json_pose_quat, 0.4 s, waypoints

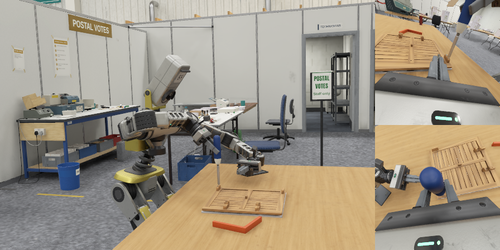R 431 -54 200, 70 19 -69, 27 -96 0, 33. L 489 53 82, -1 -100 -9, -100 1 -1, 2. Base. Camera 1326 -1593 529, -56 82 -12, 83 56 -4
{"right": {"position": [0.431, -0.054, 0.200], "rotation": [0.052, -0.910, -0.128, -0.390], "gripper": 0.033}, "left": {"position": [0.489, 0.053, 0.082], "rotation": [0.478, 0.518, -0.525, 0.477], "gripper": 0.002}, "base": [0.000, 0.000, 0.000]}

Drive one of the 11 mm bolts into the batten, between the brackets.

{"right": {"position": [0.431, -0.055, 0.193], "rotation": [0.052, -0.913, -0.127, -0.384], "gripper": 0.024}, "left": {"position": [0.489, 0.053, 0.081], "rotation": [0.475, 0.518, -0.529, 0.475], "gripper": 0.005}}
